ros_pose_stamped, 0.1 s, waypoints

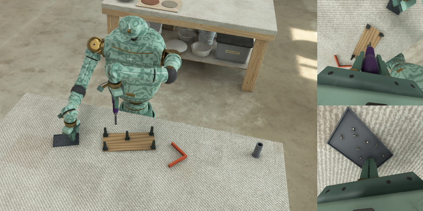R 573 -232 19, -1 -1 -100, -98 18 0, 2. L 523 16 310, 0 -1 -100, -82 -57 0, 35. Base. Camera 1794 445 1441, -76 -12 -65, -21 98 7
right_pose: {position: {x: 0.5728, y: -0.2321, z: 0.0189}, orientation: {x: 0.640, y: -0.768, z: 0.000, w: 0.004}}
right_gripper: {position: 0.0016}
left_pose: {position: {x: 0.5226, y: 0.0160, z: 0.3096}, orientation: {x: 0.887, y: -0.462, z: 0.001, w: 0.003}}
left_gripper: {position: 0.0350}
base: {forward: 0.0000, left: 0.0000, turn_left: 0.000}

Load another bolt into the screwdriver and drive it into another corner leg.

right_pose: {position: {x: 0.5691, y: -0.2265, z: 0.0450}, orientation: {x: 0.655, y: -0.754, z: 0.051, w: 0.007}}
right_gripper: {position: 0.0000}
left_pose: {position: {x: 0.5226, y: 0.0164, z: 0.3112}, orientation: {x: 0.888, y: -0.461, z: 0.003, w: 0.000}}
left_gripper: {position: 0.0250}
base: {forward: 0.0002, left: -0.0006, turn_left: 0.000}
